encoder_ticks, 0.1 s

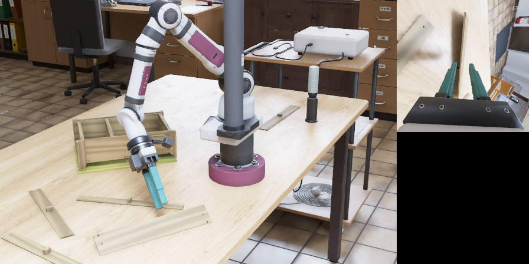R joints -57 39 123 56 52 -78, 41 356 823, -57 34 -75, -64 39 66, 30. Camera -715 1460 1517, 47 -81 -35, -87 -49 -2
1399,2494,3450,2684,2640,1159,30

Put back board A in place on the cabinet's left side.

1369,2506,3450,2715,2601,1173,30
